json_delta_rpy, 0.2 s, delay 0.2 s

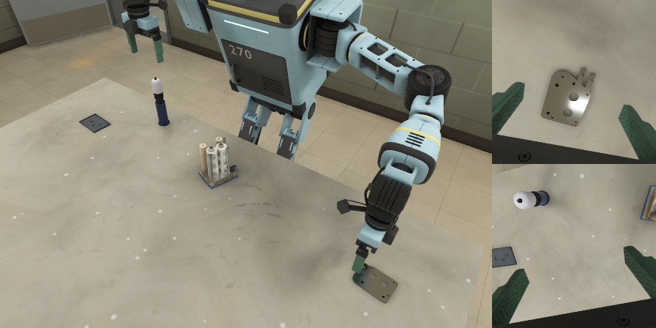R 358 -243 361, 0 0 -100, 0 100 0, 110. L 458 596 102, 0 0 -100, -100 2 0, 110. Base. Camera 1040 637 853, -60 -43 -67, -58 81 0

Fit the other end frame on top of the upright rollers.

{"left": {"position": {"x": 0.2, "y": 3.0, "z": -1.6}, "rotation": {"roll": -0.1, "pitch": 0.2, "yaw": -0.5}}}
